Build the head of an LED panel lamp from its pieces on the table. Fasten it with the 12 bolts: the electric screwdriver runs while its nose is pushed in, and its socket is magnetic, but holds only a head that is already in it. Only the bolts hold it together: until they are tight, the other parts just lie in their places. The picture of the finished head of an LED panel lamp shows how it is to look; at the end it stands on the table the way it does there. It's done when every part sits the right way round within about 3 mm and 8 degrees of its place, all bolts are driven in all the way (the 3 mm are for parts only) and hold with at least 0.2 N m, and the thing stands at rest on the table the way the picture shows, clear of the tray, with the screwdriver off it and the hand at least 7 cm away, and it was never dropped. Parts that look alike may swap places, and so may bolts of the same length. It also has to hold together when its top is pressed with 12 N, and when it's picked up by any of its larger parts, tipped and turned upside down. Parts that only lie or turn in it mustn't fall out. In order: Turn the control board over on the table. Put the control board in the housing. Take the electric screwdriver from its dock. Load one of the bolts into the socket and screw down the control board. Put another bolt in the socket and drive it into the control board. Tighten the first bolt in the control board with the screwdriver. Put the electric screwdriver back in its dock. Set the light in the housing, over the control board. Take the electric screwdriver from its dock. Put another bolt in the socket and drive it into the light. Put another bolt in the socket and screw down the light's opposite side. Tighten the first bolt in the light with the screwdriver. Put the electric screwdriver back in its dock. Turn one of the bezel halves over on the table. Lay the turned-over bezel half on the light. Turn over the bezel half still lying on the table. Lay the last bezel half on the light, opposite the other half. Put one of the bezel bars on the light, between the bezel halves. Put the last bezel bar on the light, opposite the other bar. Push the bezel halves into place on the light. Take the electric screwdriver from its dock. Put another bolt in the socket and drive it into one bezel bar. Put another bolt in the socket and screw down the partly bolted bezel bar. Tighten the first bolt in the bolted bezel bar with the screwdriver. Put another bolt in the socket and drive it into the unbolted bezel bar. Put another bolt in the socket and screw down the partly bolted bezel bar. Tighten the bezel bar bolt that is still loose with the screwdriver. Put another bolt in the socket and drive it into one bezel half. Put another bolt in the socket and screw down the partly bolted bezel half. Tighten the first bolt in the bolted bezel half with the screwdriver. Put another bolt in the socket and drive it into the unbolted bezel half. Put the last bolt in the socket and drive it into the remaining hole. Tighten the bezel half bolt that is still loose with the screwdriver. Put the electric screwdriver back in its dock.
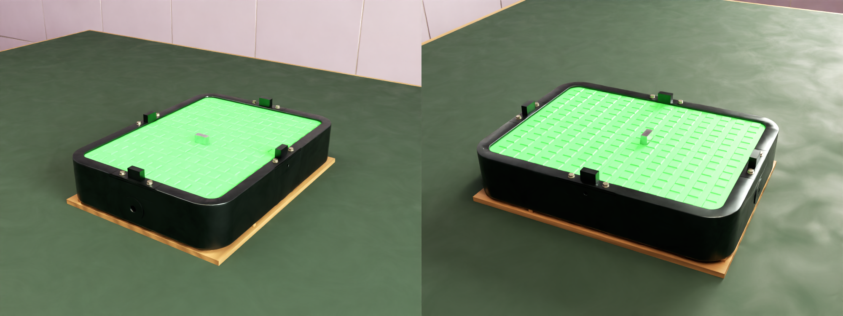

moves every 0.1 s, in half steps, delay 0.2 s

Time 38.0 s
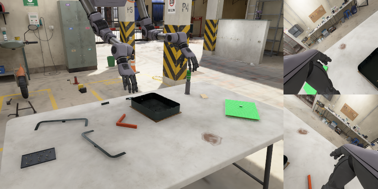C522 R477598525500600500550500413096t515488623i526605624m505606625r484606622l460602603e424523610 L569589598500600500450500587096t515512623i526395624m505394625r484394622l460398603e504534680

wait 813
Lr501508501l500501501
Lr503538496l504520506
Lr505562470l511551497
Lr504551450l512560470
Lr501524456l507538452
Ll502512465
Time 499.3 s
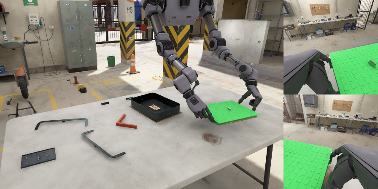C522 R579631500545588518531504405074t515482619i525598626m505544574r489540566l473538559e531553585 L649632530454587482454494589068t515509623i526397625m505456575r489460566l473462560e626553625

Li500495498 B500501499
B500503492
Li501494498 B502507481
B503510474
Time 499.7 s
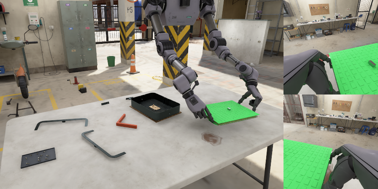C522 R579631500545588518530504405074t515482619i525598626m505544574r489540566l473538559e530553585 L648632529454587482455494589068t515509623i526397625m505456575r489460566l473462560e627553624

Lt508498500 B502509478
Li501495498 B500504488
Lt508498501 B498503491
B496505483
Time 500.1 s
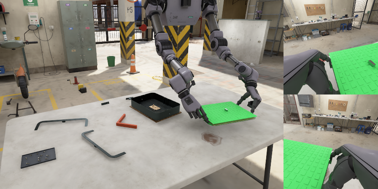C522 R572631499546587515524503403074t515482619i525598626m505544574r489540566l473538559e529553587 L643632524453587485461494592068t515509623i526395625m505456575r489460566l473462560e627553620

Lt508499500 B494509471
Rt506501501 Lt509499500 B491512461
B489515452
B488518444
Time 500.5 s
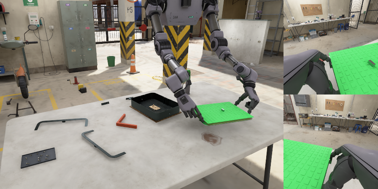C522 R564631501547587512518503402074t515482619i525598626m505544574r489540566l473538559e525553593 L636632522452587488467494594068t515509623i526395624m505456575r489460566l473462560e626553619

B486521436
Li500496499 B485523429
B484524424
B484525422
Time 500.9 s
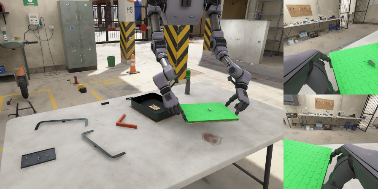C522 R541631510548587503501503400074t514482620i525598626m505544574r489540566l473538559e519553609 L616632518451587497483494598069t515509623i526395624m505456575r489460566l473462560e623553615

Rt507501501 Lt509499501 B483526418
B483527417
Li500497499 B484526421
Lt510499500 B484526421
